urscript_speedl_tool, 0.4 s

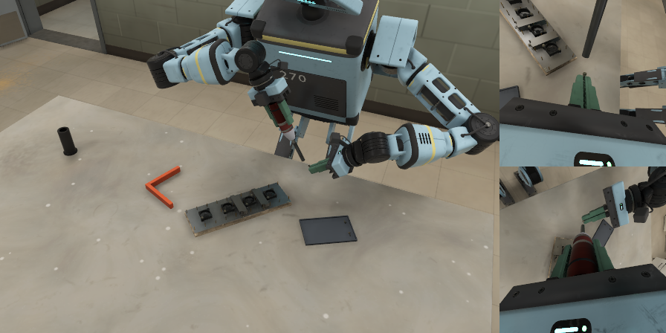R 95 678 1024, 46 87 -21, 70 -49 -51, 36. L 193 828 987, -72 62 32, 39 -3 92, 2. Base. Camera 921, 0 64 77, 100 0 0

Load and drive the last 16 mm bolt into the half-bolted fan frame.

speedl(in_tool([0.000, 0.000, 0.000, 0.00, 0.00, 0.00]), a=5) # right
rq_move(193) # right
speedl(in_tool([0.030, 0.005, 0.006, 0.00, 0.02, 0.06]), a=5) # left
rq_move(255) # left
set_base([0.000, 0.000, 0.000])
